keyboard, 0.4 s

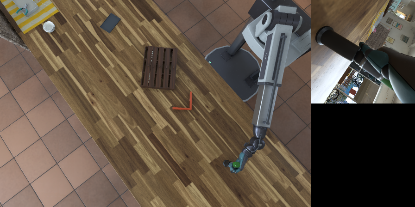R 406 1311 -114, -95 27 -14, 17 10 -98, 0, tips 63 97 79, 22 52 93, 5 41 87, -11 39 81, -29 53 87. Base. Camera 1434, -2 98 21, 100 2 0

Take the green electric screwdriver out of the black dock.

> a3 r25 s7 j1 index 0 -1 -1 ring 0 -1 -1 little 0 -1 -1
